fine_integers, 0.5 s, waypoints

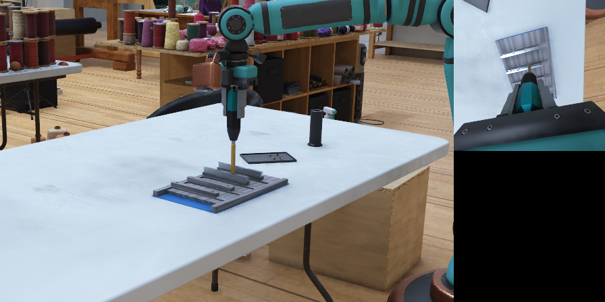R 610 413 198, -1 -1 -100, -100 6 1, 33. Base. Camera -409 1958 572, 54 -80 -25, -83 -56 2
60976,41271,19768,21491,-22727,-17,3345,0,0,0

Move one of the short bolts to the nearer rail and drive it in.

61000,41297,19479,21507,-22745,-42,36,9,-10,-2
